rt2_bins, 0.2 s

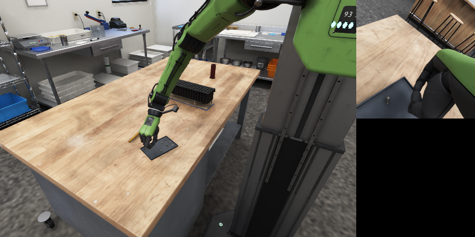R 65 -516 31, 9 2 -100, 99 7 9, 0, tips 18 39 106, 19 52 108, 7 44 64, -10 42 57. Base. Camera 581 -80 606, -73 -42 -54, -50 87 0

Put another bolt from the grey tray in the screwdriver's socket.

0 127 122 132 138 140 111 255 128 128 128 128 128 128 128 128 128 128 128 128 128 128 128
